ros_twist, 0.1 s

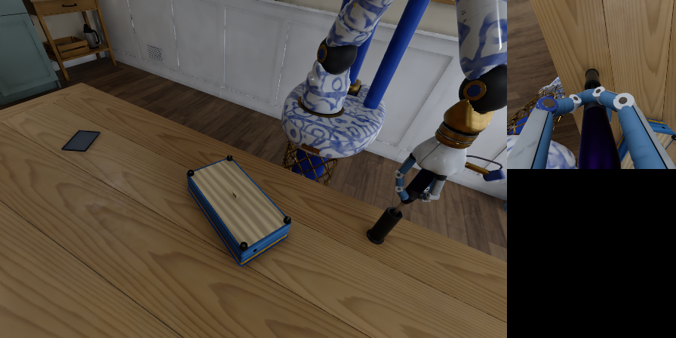R 332 310 189, 2 4 -100, 74 -67 -2, 22, tips 0 -15 145, 10 -13 138, 2 25 142. Base. Camera 854 129 577, -67 -30 -68, -48 87 9

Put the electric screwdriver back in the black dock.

twist: {linear: {x: 0.003, y: 0.000, z: -0.111}, angular: {x: 0.00, y: 0.00, z: 0.00}}
gripper: {position: 0.007}
thumb: {thumb_x: 0.000, thumb_y: 0.000, thumb_z: 0.000}
index: {index_x: 0.000, index_y: 0.000, index_z: 0.000}
middle: {middle_x: 0.000, middle_y: 0.000, middle_z: 0.000}
cmd_vel: {linear: {x: 0.000, y: 0.000}, angular: {z: 0.00}}
